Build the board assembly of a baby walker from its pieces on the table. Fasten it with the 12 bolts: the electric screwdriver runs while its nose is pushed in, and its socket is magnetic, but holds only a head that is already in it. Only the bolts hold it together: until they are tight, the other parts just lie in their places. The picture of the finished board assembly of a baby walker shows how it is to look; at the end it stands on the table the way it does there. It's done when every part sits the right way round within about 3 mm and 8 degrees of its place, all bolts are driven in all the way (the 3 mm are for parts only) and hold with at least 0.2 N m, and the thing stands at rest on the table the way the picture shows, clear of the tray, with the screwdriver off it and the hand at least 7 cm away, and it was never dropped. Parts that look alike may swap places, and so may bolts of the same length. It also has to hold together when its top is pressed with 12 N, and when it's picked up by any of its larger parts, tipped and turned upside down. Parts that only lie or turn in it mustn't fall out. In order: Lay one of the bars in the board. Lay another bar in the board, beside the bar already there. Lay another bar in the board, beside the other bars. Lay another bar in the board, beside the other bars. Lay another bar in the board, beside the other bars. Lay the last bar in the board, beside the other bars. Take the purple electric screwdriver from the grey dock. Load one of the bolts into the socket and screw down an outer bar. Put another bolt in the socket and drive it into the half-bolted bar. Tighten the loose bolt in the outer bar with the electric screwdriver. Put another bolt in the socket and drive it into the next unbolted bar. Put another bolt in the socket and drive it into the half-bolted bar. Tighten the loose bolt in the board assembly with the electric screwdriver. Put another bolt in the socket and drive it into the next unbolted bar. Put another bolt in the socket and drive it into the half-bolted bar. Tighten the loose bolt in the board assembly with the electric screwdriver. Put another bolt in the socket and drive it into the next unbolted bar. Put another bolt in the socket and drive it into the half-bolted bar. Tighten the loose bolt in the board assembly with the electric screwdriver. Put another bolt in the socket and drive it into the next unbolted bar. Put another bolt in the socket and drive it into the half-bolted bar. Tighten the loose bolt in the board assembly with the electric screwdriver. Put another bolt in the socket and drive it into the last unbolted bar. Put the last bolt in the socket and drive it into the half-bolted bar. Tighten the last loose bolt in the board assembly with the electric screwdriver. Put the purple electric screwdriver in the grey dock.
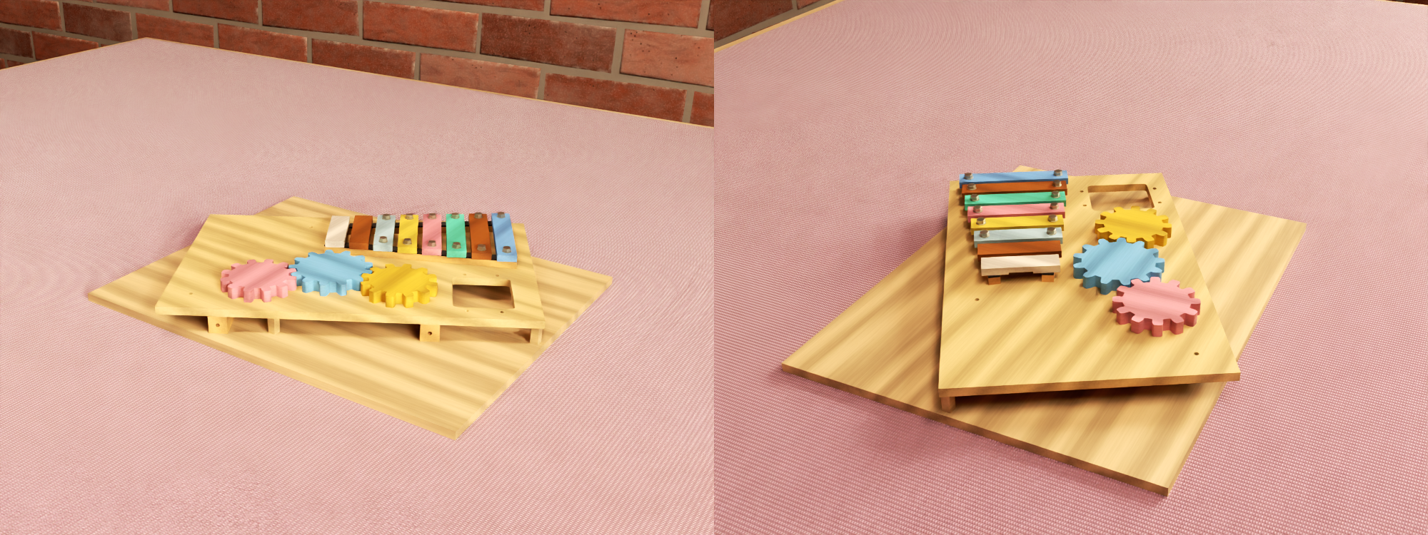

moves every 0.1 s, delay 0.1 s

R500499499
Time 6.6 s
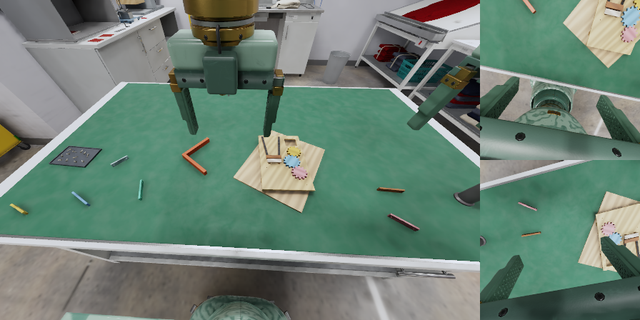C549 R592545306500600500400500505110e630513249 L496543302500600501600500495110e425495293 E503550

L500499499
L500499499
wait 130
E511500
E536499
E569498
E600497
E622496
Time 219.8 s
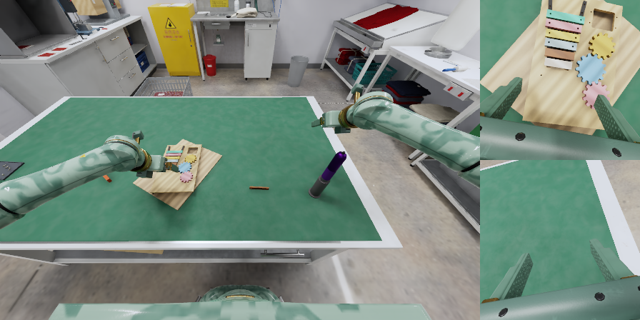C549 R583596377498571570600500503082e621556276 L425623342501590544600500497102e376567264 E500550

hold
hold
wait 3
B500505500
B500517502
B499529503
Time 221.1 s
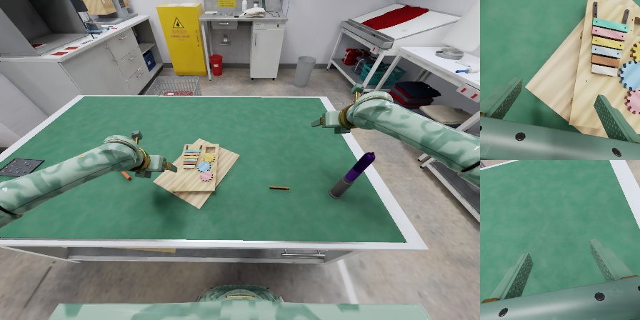C549 R583596377498571570600500503082e621556276 L425624342501590544600500497102e377567264 E500550

hold
hold
hold
hold
hold
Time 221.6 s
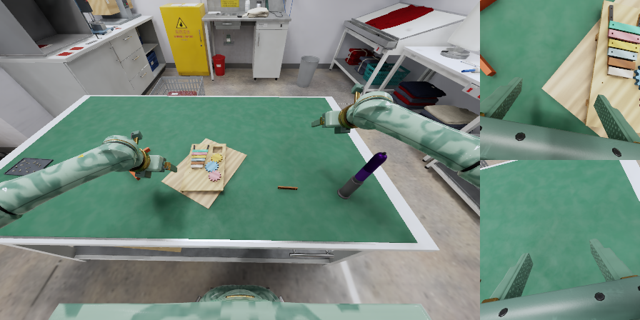C549 R582596377497571570600500503082e620556276 L425623342501590544600501497102e376567264 E500550

hold
hold
hold
hold
hold
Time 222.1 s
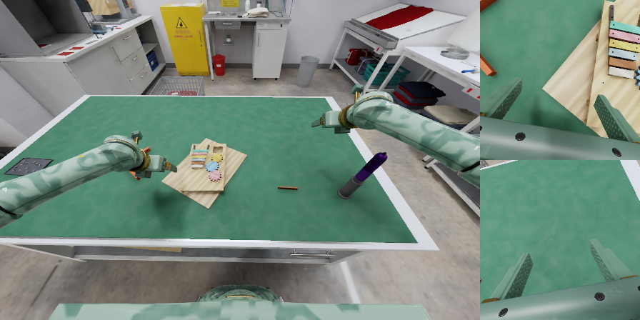C549 R583596377498571570600500503082e621556276 L425623342501590544600500497102e376567264 E500550

hold
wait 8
R498501497498500500500
R493507491491501500500
R487514484483501500503
R480521476476502500500
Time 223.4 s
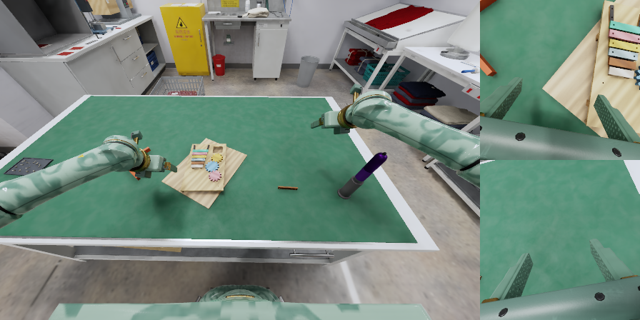C549 R581598374498578563600501502083e619555279 L425623342501590544600500497102e376567264 E500550

R475526471471502499511
R473528471469502499500
R473528471469502500506
R472529469468503501500
R472529468468503501500
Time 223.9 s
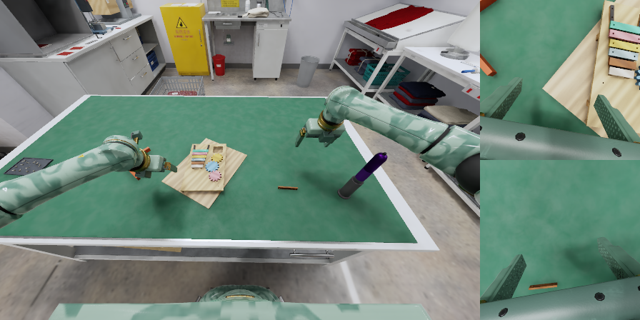C549 R569612361500598520600500499102e608555289 L425623342501590544600500497102e377567264 E500550

R473530467468502501500
R475530468469502501500
R477528471472502501500
R480524475475502501500
R482520479480501501500
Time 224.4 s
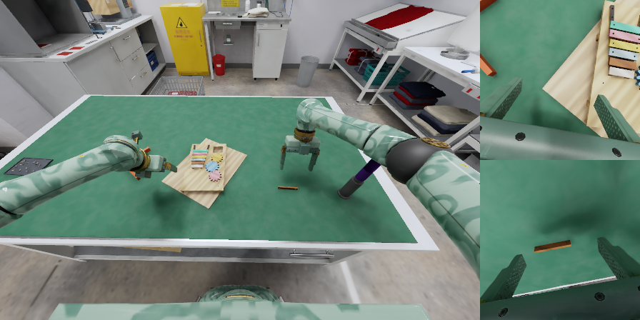C549 R554628344497593462600501494102e585561300 L425623342501590544600500497102e376567264 E500550

R487516484486501501500
R494507492493501500500
hold
hold
hold
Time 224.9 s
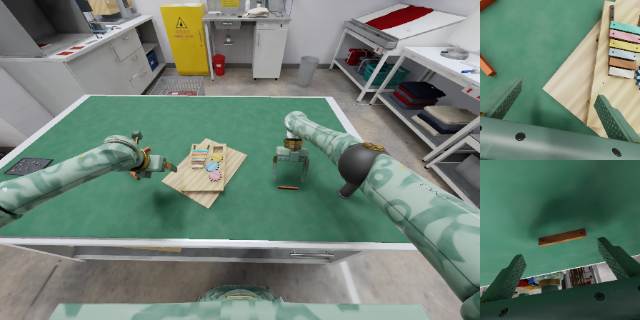C549 R549635337495582442600500492102e566566302 L425623342501590544600500497102e376567264 E500550

hold
hold
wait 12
R501502498
R502508495
R503513493500501500500
